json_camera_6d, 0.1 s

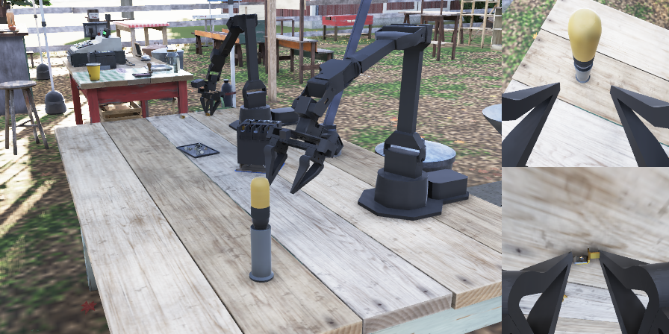R -192 -248 2383, -16 98 13, 71 21 -67, 32. L 62 33 1016, -37 93 -7, -68 -22 70, 61. Camera 525, -2 -95 -31
{"right": {"position": [-0.192, -0.248, 2.383], "rotation": [0.683, 0.013, 0.730, 0.712, 0.211, -0.670], "gripper": 0.032}, "left": {"position": [0.062, 0.033, 1.016], "rotation": [-0.630, -0.303, -0.715, -0.682, -0.224, 0.696], "gripper": 0.061}}

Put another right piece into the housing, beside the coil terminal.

{"right": {"position": [-0.192, -0.253, 2.379], "rotation": [0.675, 0.012, 0.737, 0.719, 0.208, -0.663], "gripper": 0.028}, "left": {"position": [0.062, 0.033, 1.017], "rotation": [-0.630, -0.303, -0.715, -0.682, -0.224, 0.696], "gripper": 0.061}}
